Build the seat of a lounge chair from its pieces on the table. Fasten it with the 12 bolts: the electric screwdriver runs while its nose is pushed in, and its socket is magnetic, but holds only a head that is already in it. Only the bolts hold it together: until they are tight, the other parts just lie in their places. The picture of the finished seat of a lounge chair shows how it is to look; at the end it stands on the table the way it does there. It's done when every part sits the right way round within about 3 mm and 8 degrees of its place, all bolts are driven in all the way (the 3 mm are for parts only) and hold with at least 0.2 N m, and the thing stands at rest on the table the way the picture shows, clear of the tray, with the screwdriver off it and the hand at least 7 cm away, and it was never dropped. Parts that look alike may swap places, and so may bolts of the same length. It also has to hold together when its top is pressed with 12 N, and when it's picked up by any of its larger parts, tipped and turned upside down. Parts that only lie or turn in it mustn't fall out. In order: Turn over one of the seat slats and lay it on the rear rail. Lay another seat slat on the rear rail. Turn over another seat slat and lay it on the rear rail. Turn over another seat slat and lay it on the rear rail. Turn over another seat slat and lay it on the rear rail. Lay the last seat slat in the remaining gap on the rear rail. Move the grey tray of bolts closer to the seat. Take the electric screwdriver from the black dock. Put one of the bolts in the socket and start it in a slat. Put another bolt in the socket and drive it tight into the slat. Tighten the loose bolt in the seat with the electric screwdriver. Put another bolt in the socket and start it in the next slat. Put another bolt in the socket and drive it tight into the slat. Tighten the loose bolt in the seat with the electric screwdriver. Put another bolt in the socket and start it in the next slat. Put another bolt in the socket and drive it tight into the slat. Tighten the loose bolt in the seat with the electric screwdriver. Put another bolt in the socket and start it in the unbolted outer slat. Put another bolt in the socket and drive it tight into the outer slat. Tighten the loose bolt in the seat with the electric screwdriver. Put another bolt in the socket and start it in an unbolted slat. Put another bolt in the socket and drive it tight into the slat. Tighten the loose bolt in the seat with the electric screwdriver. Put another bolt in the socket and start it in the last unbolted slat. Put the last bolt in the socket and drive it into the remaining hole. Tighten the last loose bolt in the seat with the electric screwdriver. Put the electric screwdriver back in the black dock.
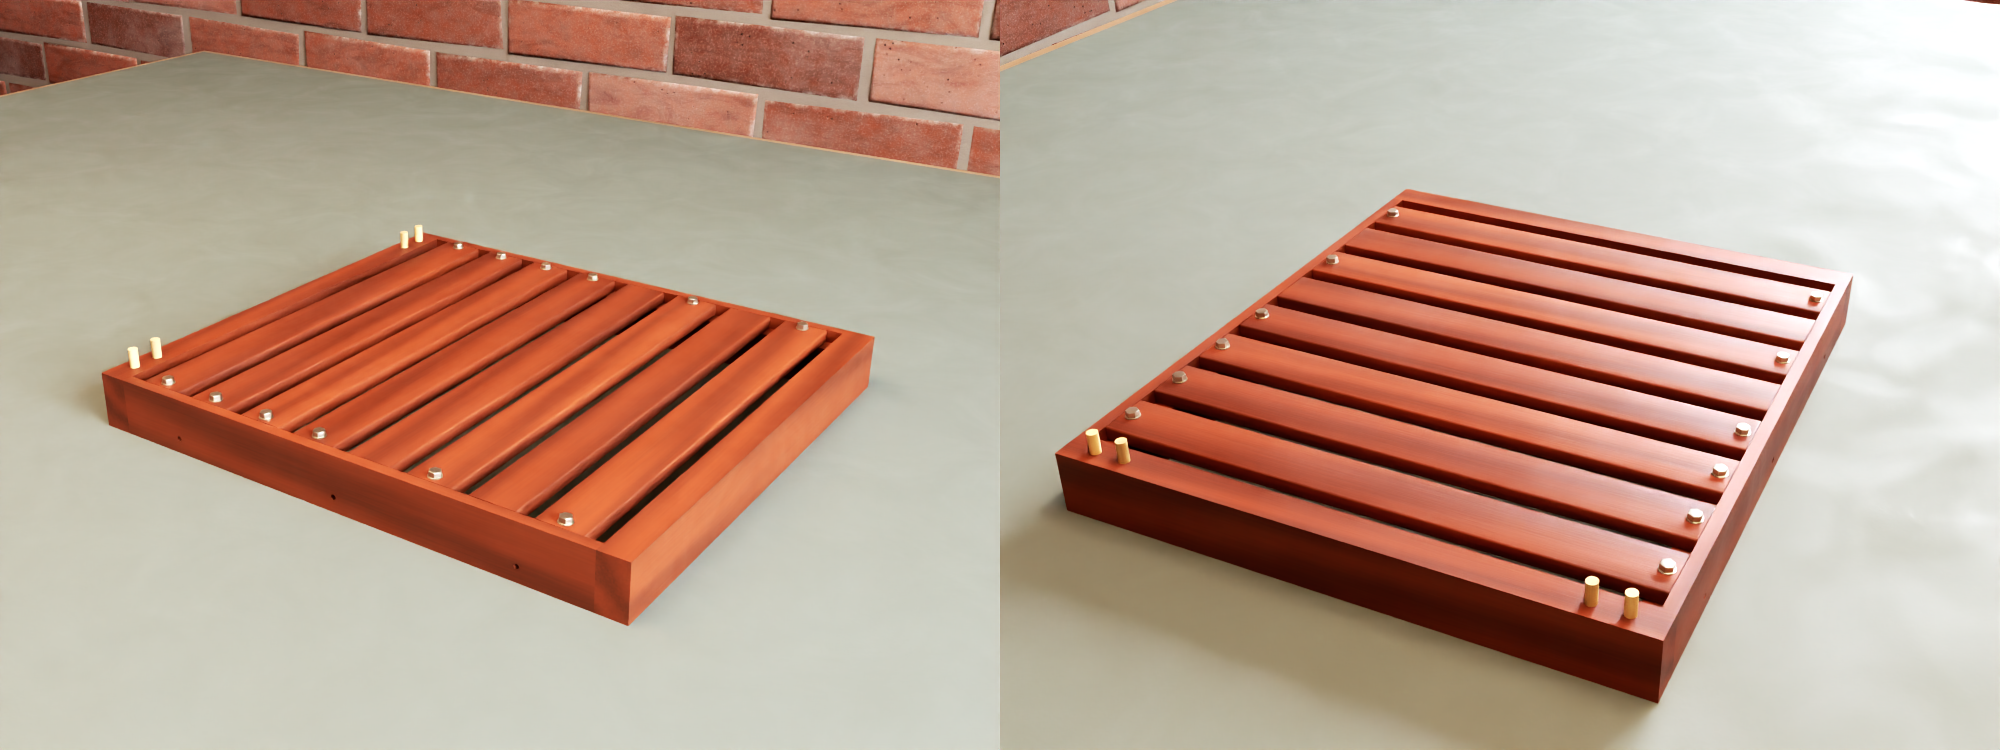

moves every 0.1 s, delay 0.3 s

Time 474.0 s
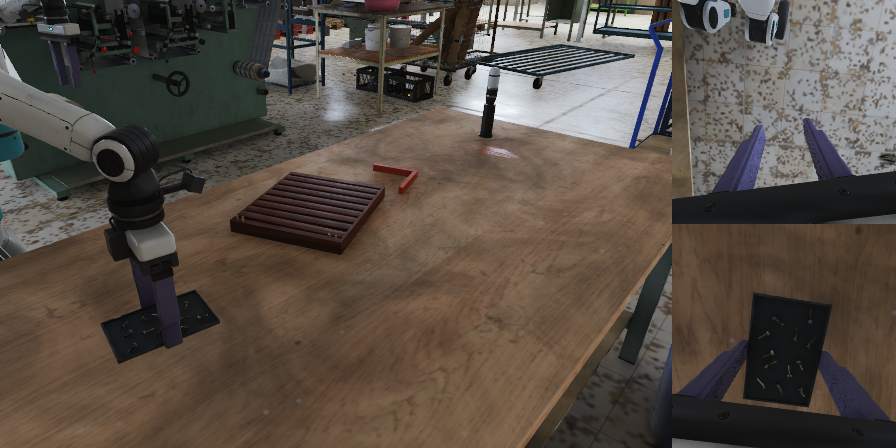C528 R438623398500600501558501419096e370531419 L304589634499600500413499549052e237548653

R492496516500488500500
R491496519500486500500
R489497522501483500500
R488497525501481500500
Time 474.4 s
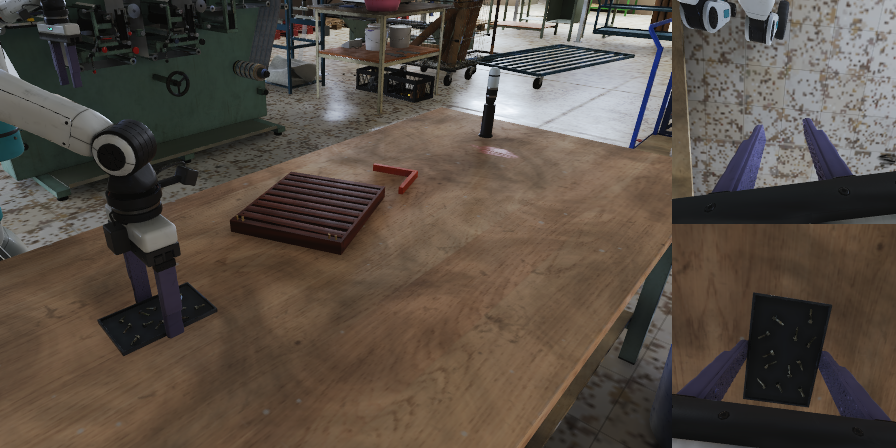C528 R436623403500600500569500428096e367529418 L304589634499600500413499549052e237548653

R487497527500479501500
R486496529500478501500
R485496530501478500500
R485496530501478500500e489497497
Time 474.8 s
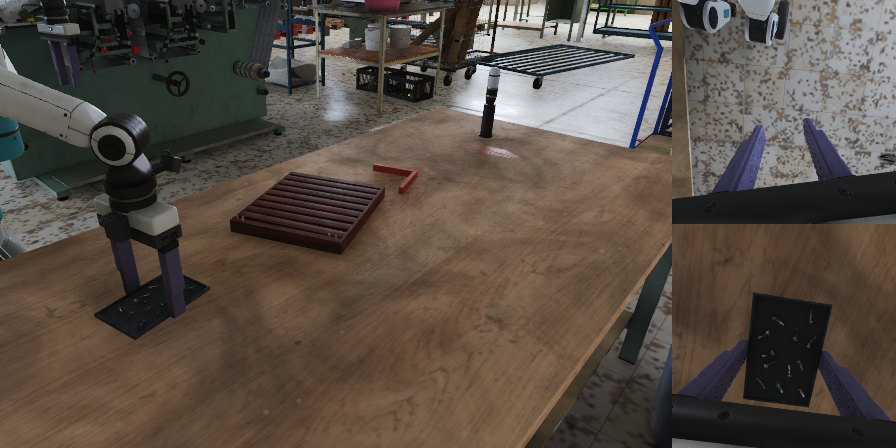C528 R431623413500600500586500449096e362526416 L304589634499600500413499549052e237548653

R486496529500477500500
R486497530500477500500
R486497530501478500500
R486498530501478501500
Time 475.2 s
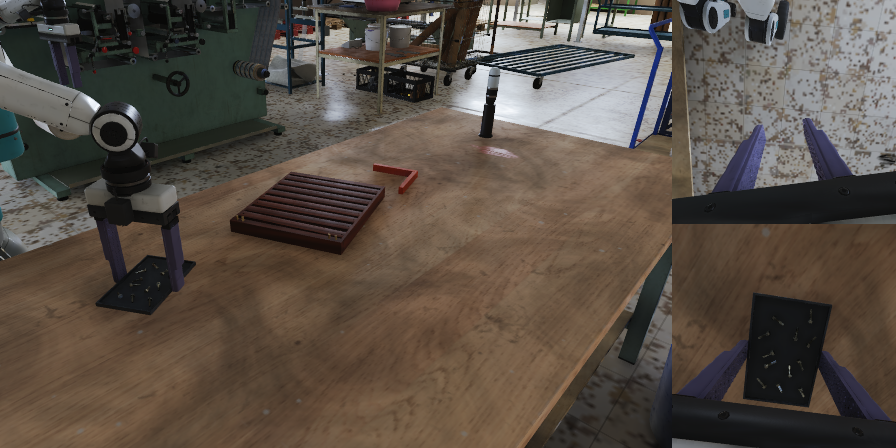C528 R425623426500600500598501482096e358523415 L304589634499600500413499549052e237548653

R486498529500477501500
R486497530500477500500
R486496530501478500500e500502499
R486496529501478500500
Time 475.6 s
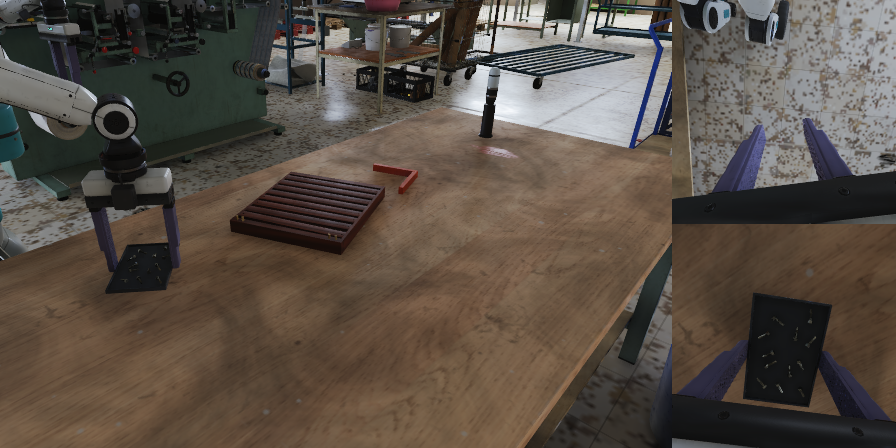C528 R419623439499600500599501517096e356522415 L304589634499600500413499549052e237548653

R487497529500477500500
R487498530500477500500
R487498530501478501500
R487497529501478500500
